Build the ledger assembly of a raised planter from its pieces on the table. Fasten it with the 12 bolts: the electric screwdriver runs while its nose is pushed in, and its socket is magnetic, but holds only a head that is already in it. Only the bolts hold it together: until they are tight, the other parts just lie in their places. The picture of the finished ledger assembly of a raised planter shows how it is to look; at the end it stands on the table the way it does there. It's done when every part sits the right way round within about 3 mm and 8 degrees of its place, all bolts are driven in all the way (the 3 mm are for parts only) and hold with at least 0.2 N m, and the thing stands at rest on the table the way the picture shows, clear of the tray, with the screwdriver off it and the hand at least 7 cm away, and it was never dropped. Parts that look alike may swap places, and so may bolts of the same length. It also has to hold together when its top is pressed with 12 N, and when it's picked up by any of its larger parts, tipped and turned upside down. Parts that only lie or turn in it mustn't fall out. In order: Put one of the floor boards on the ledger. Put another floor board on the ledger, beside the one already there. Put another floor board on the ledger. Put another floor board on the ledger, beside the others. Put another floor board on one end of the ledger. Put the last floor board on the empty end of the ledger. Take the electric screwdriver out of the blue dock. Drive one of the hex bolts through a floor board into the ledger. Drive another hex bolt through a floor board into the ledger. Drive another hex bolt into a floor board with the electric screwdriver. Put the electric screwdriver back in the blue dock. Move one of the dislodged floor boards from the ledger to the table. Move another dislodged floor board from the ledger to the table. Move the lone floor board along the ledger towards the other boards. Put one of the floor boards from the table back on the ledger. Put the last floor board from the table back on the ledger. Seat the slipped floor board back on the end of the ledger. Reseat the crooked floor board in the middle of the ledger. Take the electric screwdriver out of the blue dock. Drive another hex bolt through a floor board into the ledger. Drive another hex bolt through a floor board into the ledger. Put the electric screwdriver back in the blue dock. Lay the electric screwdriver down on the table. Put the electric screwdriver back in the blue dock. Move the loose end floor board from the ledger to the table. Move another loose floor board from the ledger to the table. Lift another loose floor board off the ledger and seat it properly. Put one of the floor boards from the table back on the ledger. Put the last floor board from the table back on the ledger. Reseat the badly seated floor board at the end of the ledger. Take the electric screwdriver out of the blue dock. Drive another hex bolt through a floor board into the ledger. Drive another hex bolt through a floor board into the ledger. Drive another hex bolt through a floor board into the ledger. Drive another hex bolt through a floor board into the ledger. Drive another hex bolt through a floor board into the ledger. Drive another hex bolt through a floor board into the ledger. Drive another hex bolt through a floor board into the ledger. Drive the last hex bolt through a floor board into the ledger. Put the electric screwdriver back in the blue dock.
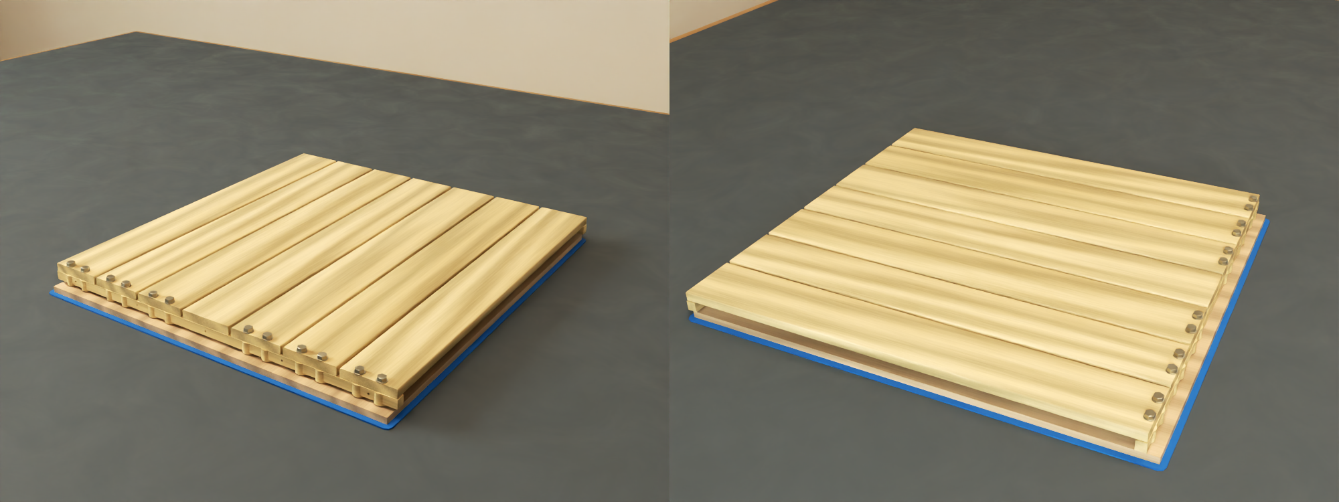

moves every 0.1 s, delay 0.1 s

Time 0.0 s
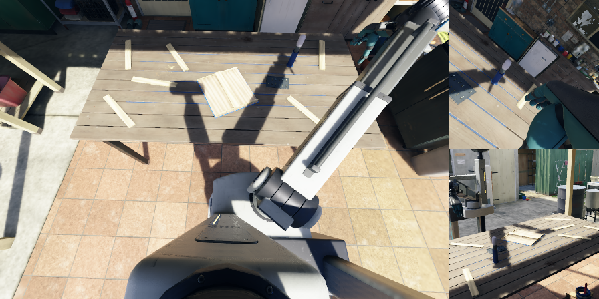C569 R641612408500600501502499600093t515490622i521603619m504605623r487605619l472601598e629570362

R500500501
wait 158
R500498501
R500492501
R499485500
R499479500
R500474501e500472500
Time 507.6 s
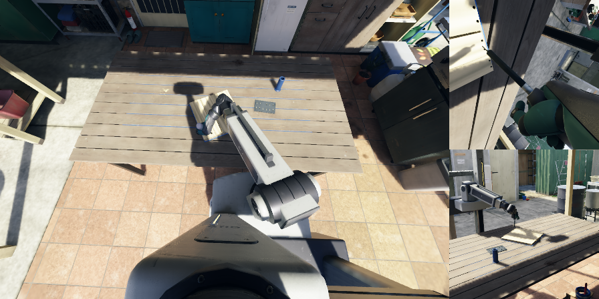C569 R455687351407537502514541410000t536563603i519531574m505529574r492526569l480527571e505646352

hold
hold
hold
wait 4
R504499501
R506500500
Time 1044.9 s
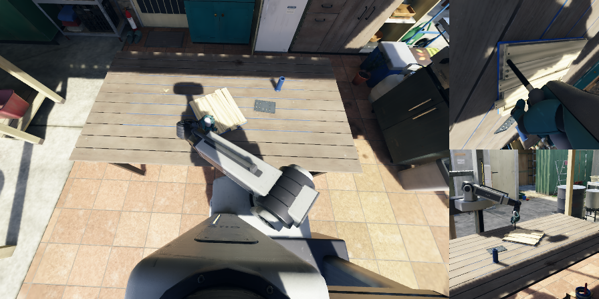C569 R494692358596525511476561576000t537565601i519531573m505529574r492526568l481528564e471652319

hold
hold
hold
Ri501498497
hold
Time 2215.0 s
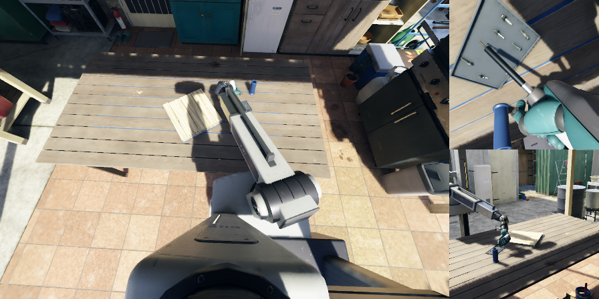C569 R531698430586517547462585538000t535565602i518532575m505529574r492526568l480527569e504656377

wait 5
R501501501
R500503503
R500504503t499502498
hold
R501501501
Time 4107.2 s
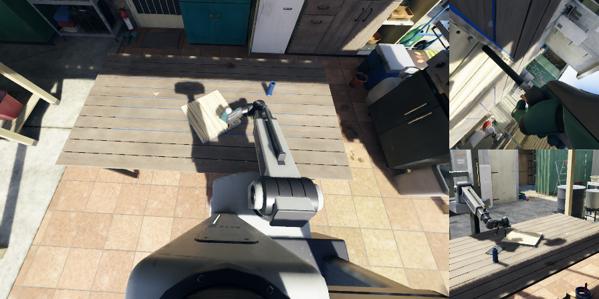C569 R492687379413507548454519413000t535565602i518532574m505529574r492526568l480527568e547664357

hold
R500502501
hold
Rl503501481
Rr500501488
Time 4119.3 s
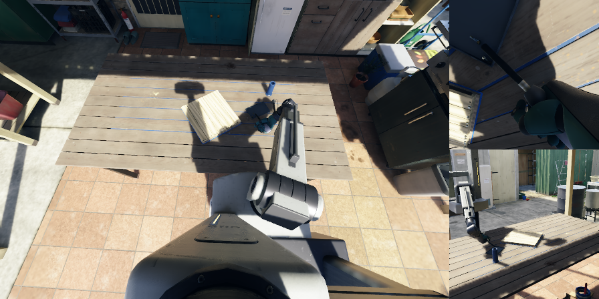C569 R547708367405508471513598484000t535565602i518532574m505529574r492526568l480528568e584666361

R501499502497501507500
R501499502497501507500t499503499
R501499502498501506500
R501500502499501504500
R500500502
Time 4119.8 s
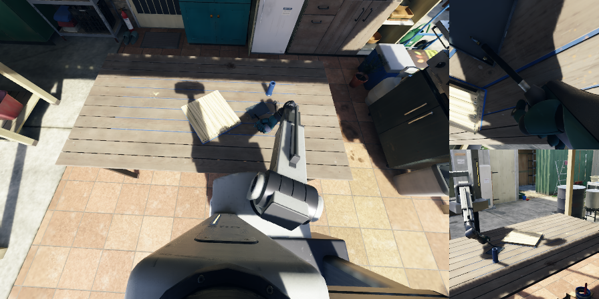C569 R547708367404495472501598480000t536565602i518532574m505529574r492526568l480528568e587671363

R500501501
hold
R500501500r500501487
R500501501
R500502501
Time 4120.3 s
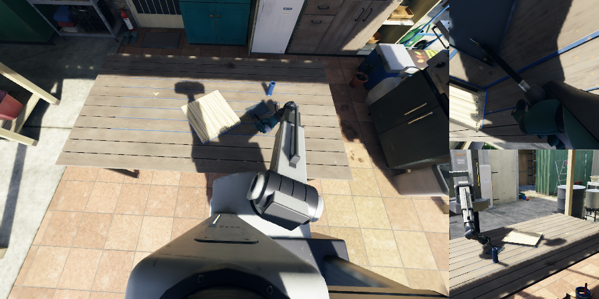C569 R547708368404495472500598480000t536565602i518532574m505529574r492526568l480528568e587672363

hold
R500501501
R500501501t498502498
R499502501
R499502500
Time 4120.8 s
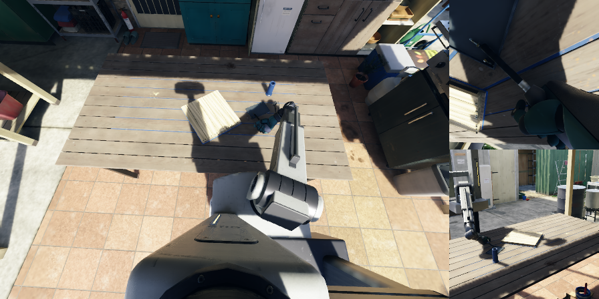C569 R547709368404495472500598481000t535565602i518532574m505529574r492526568l480528568e587672363

R499502500
R500500501
R501499501
Rt499503499
hold
hold
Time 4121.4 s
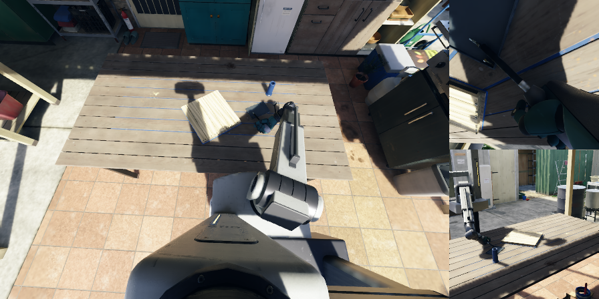C569 R547709368404495472500598481000t535565602i518532574m505529574r492526568l480527568e587672363

Rr499502487
hold
hold
hold
hold
hold
hold
Rr500502487
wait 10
Rl501501480
hold
R500500501t499504498
R498499502498500501500l502501480
R497498503498501501500
R498499504
R499500504r500501487
R498500506t499503498
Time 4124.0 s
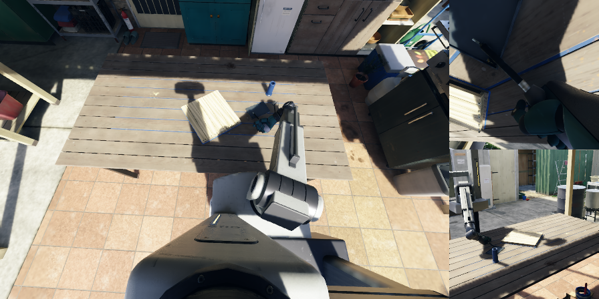C569 R546709369404494473499598480000t535566602i518532574m505529574r492526568l480527568e587672364

R497500507
R497500509
R497500510
R497501509499500500500
R496500509
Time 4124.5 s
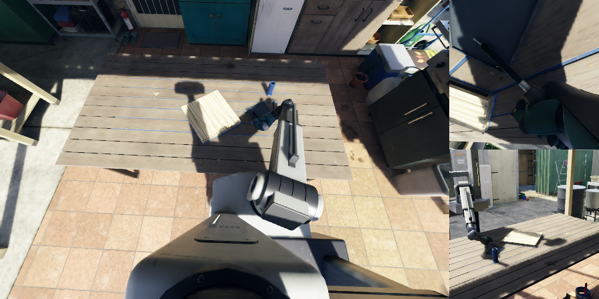C569 R544709374404494473499598480000t536565602i518532574m505529574r492526568l480528568e585673368

R496500509
R497500509
R498500509
R498500509r500502487
R497500509
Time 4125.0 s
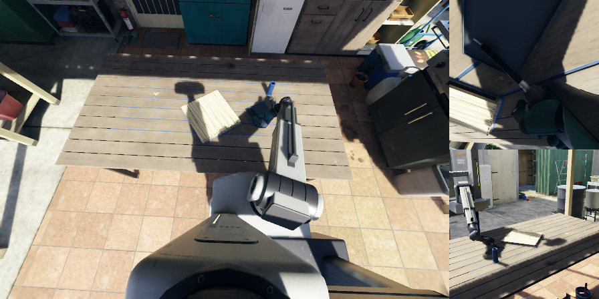C569 R542709378404493473499598480000t536566602i518532574m505529574r492526568l480528568e584673372

R498500507
R499500504
hold
hold
hold
hold
hold
Rt498502499
hold
hold
hold
hold
hold
hold
hold
hold
Rt499503498r500501487
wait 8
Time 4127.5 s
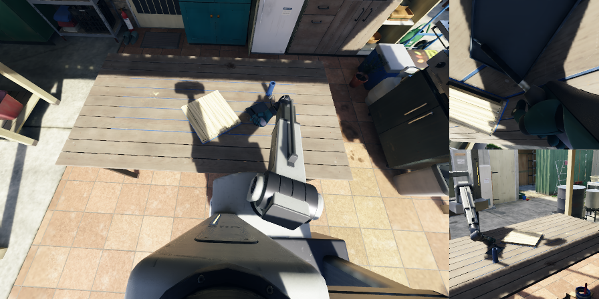C569 R541709380404493473499598480000t535565602i518532574m505529574r492526568l480527568e583673374

Rl502501479
hold
Rt499502499
Rr499501487
hold
Rl502501480
hold
hold
hold
Rr500502487
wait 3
R501498501
R501496501t499503499
R500496502
hold
R500500502
R500501502
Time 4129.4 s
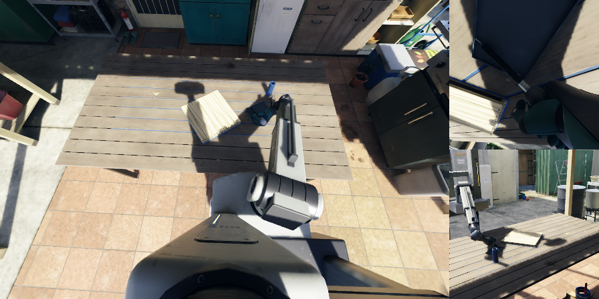C569 R541707380404493473499598479000t536565602i518532574m505529574r492526568l480527568e583672375

R499501502
R499501502
R500502502
R500502502500499501500l502501480
R500499502499500504500
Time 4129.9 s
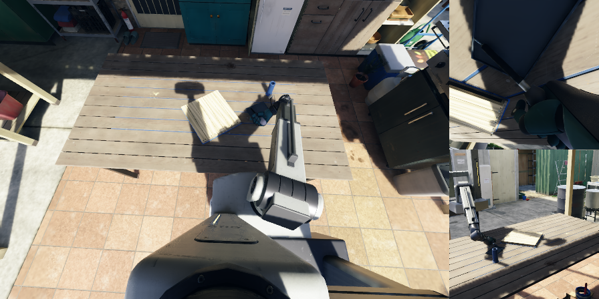C569 R541708381404493474499598479000t536565602i518532574m505529574r492526568l480527568e583673375

R500498502499501504500
R500502501501498496500
R500505499503495491500r500502487
R500502500502497496500
R500499502499500502500
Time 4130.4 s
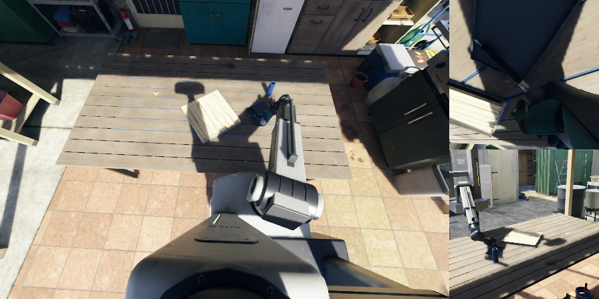C569 R541709380404497472503598481000t536565602i518532574m505529574r492526568l480527568e582672375

R500498502498501503500t498502498
hold
R500500501
hold
hold
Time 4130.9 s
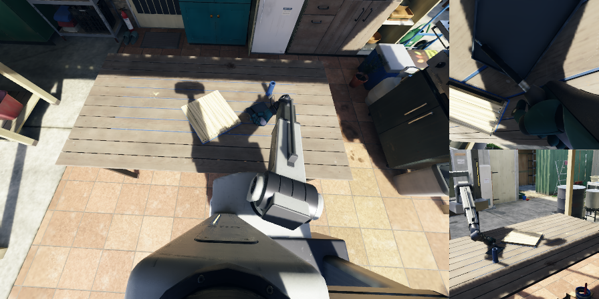C569 R541708381404493473499598480000t535565603i518532574m505529574r492526568l480527568e583673375

Rt499502499l501501480
hold
Rr500501487
hold
Rl502501480
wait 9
Rt499502500
Rl502501480
hold
hold
hold
R498500501500502500500t499503498
R495500501500505500500
R498499501499502500500
R505499501499496500500
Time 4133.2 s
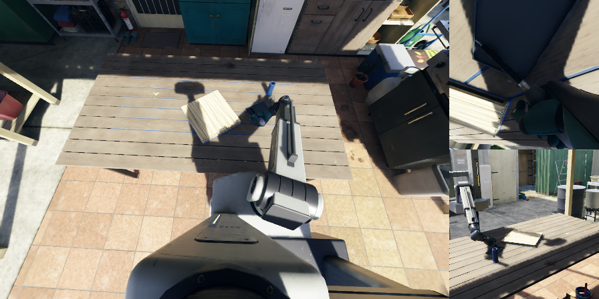C569 R540708381403493477498598480000t536565602i518532574m505529574r492526568l480527568e583673373

R509499501500493499500
R509499502500493499500
R506499502500495500500
R502499502
R500498501t499503498
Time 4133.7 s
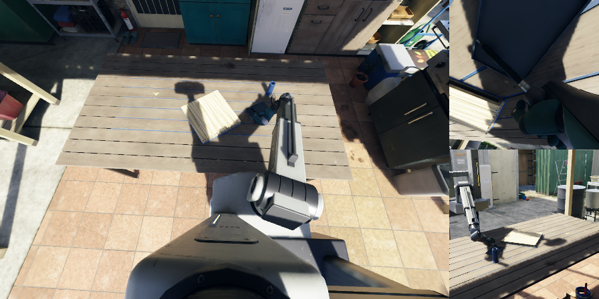C569 R543708381406493468500598480000t536565602i518532574m505529574r492526568l480527568e585673378

hold
R499499502
hold
hold
Rl502501481
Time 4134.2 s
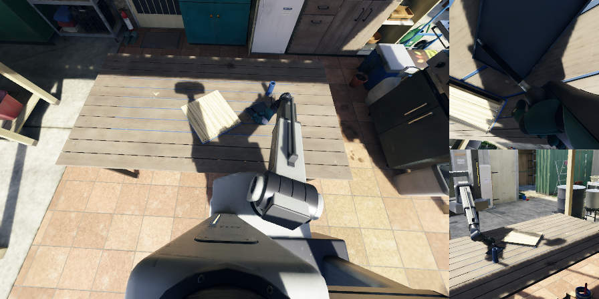C569 R543708381405493468500598479000t536566602i518532574m505529574r492526568l480527568e584673378

R500500501
hold
hold
hold
Rt498502499r500502487
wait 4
R500499500
R501497498
R501495495
R502494492
R503495489
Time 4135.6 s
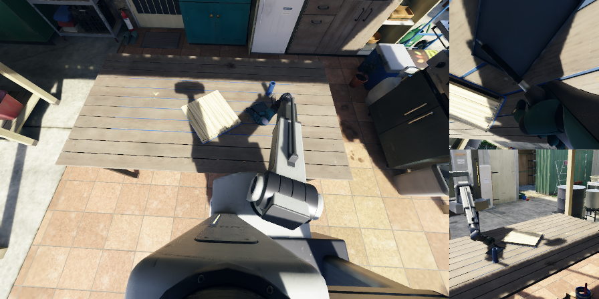C569 R544706379406493468500598480000t535565602i518532574m505529574r492526568l480528568e585671376

R503497490
R502499494
hold
Rr499501487
Rt499501499
hold
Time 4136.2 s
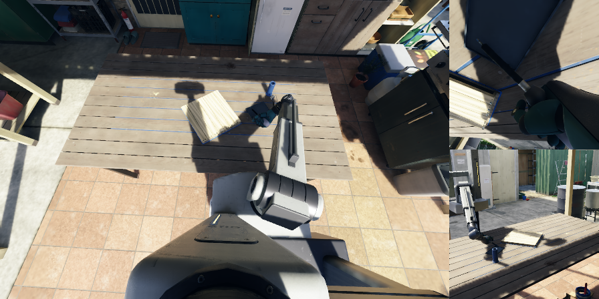C569 R545705376406493468500598480000t535565602i518532574m505529574r491526568l480527568e585670373

hold
Rt499502499
hold
hold
Rr500502487
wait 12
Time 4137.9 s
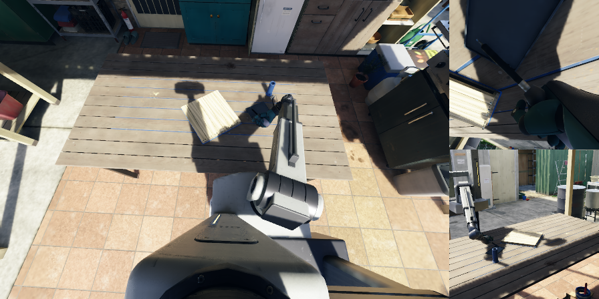C569 R545705376406493468500598480000t535565602i518532574m505529574r492526568l480528568e585670373

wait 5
Rt499503499r500501487
Rl501501481
hold
hold
Rl502501481
hold
hold
Rt499502498
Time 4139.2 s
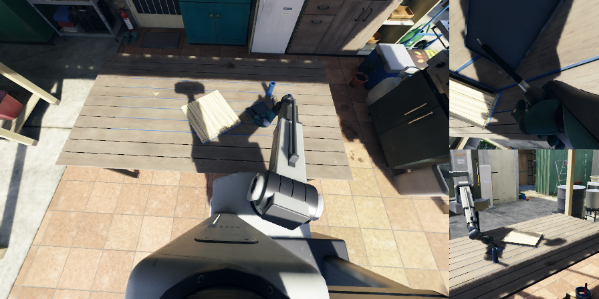C569 R545705376406493468500598480000t535566601i518532574m505529574r492526568l480527568e585670373

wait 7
Rt499502500
hold
hold
hold
R500499501499500499500
R496492500497502499500
R490484499495505499500
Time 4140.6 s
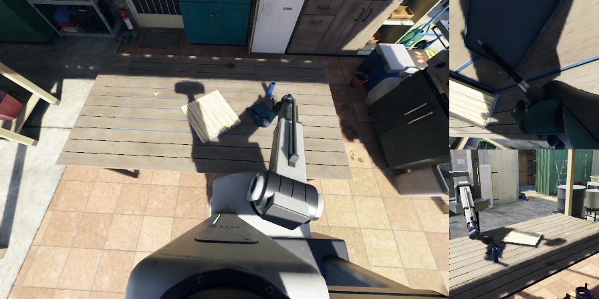C569 R544705376405493468500598478000t536565602i518532574m505529574r492526568l480527568e585669373

R483479498492508498500t498502498
R477478497489511498500
R473478498488513498500
R472479499488513498500
R472481499487513498500t499502499
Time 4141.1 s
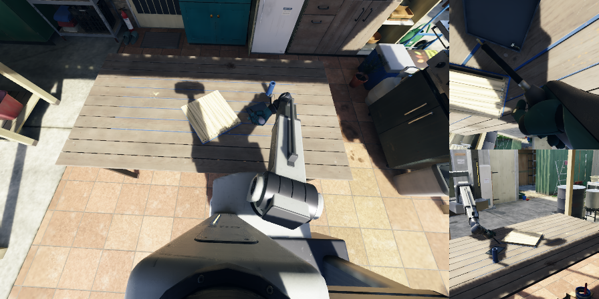C569 R532694375401492488497592462000t535565601i518532574m505529574r492526568l480527568e575660366

R473484499487513498500
R474486499487513498500r500502487
R474486499487514498500l502501481
R474488500487514498500
R475490501488513498500
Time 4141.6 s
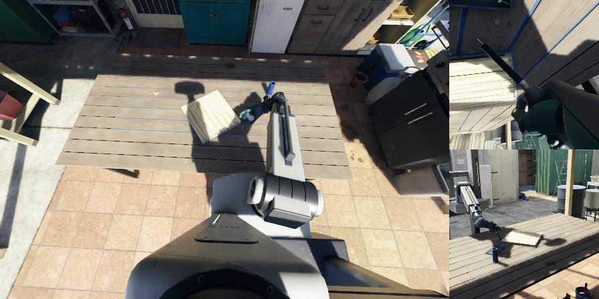C569 R516685376401497517487579440000t535565601i518532574m505529574r492526568l480528568e564653358

R476492503487513498500
R477493503487513498500
R478494503487513498500
R479496504488513498500
R481498506487514498500t499502500
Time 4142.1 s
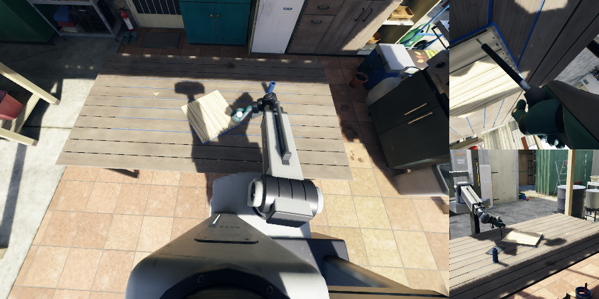C569 R504682377408506538475565429000t535565601i518532574m505529574r492526568l481528568e553649353

R483500507487514498500
R486502509487513497500
R488503511487513497500
R490504511487513498500
R491506509488513498500t499503498r499501487
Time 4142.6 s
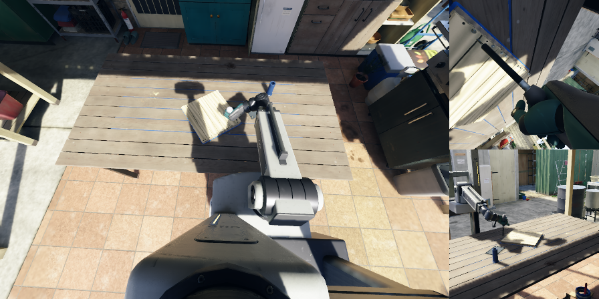C569 R495683383421523558457547423000t535565603i518532574m505529574r492526568l481528568e545647351

R493508507489511498500
R496508506491509498500
R499505504495506499500
hold
hold
